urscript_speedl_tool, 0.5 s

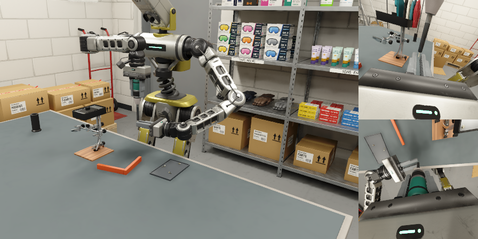R -171 330 1270, -1 100 0, -88 0 48, 34. L -162 462 1265, -92 0 40, 40 0 92, 10. Base. Camera 595, 1 33 94, 100 -2 0

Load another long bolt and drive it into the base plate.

speedl(in_tool([0.016, 0.032, -0.054, 0.00, 0.00, 0.00]), a=5) # right
rq_move(255) # right
speedl(in_tool([-0.013, -0.013, -0.066, -0.05, -0.24, 0.31]), a=5) # left
rq_move(223) # left
set_base([0.000, 0.000, 0.000])
